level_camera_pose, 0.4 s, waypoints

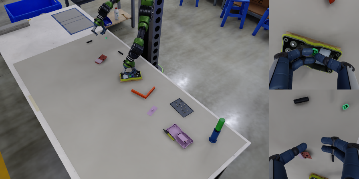R -324 1114 1742, -6 98 -17, 80 15 58, 34, tips 0 -26 130, 12 25 131, -12 25 130. L -39 1196 1288, 6 100 -7, -93 3 -36, 1, tips 0 10 129, 12 -12 131, -12 -5 130. Base. Camera 1995, 0 73 69, 100 0 0
R419778685494598483580515558034t500500500i500500500m500500500 L490799572506600493407503464001t500500500i500500500m500500500 B500500500

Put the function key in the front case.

R419778685494598483580515558033 L489801572508600495410505457000t500497498i500504498m500499500
